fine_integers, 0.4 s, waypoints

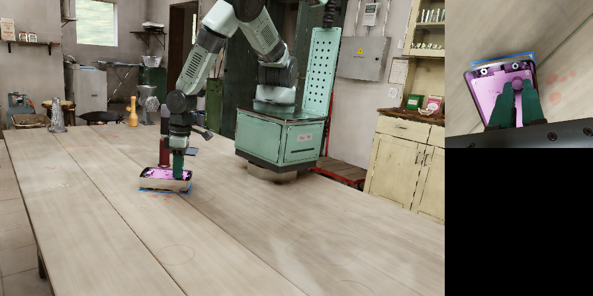R 403 -11 58, 2 1 -100, 60 80 1, 14. Camera 884 850 420, -58 -77 -27, -81 58 8
40330,-1119,5793,9839,29690,173,1392

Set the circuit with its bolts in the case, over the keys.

40330,-1120,4993,9840,29677,166,12
